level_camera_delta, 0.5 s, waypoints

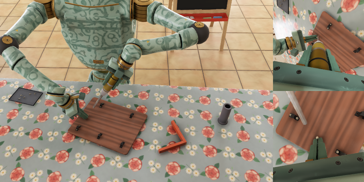R -260 987 816, 45 88 12, 27 0 -96, 2. L -132 830 868, -55 82 -16, 84 53 -12, 37. Base. Camera 1012, -1 71 71, 100 1 0

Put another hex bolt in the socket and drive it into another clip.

R500504501500500500498 L492531482496500513490 B500500500
